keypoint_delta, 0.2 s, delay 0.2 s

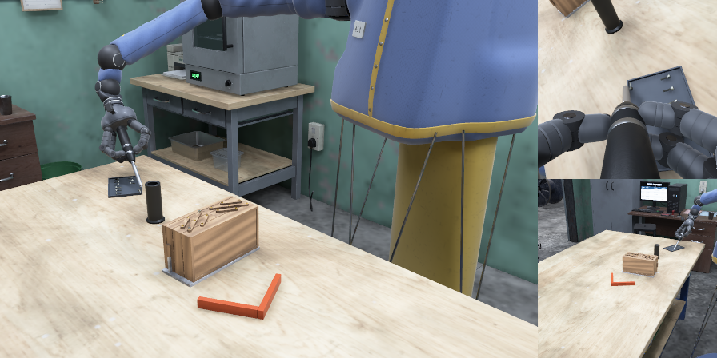R -418 507 1481, 38 65 -66, -91 39 -15, 17, tips 0 -24 158, 15 18 159, -15 12 160. Base. Camera 593, 0 37 93, 100 0 0

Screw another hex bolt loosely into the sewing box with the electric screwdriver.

R488540526498460474529455478t500513494i500487493m500493496 B500500500
